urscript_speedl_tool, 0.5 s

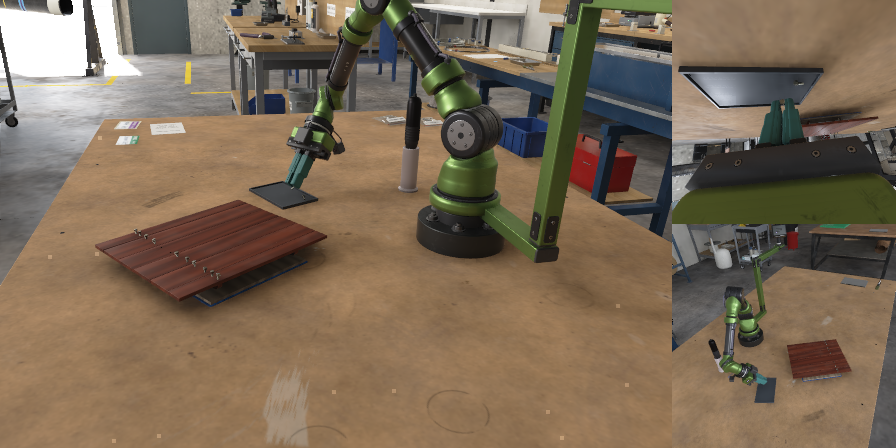R -87 417 1205, -37 77 -52, 81 1 -58, 6. Camera 459, 1 40 92, 100 -2 0

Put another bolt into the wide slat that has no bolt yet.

speedl(in_tool([-0.186, -0.001, 0.080, -0.67, 0.57, -1.13]), a=5)
rq_move(255)
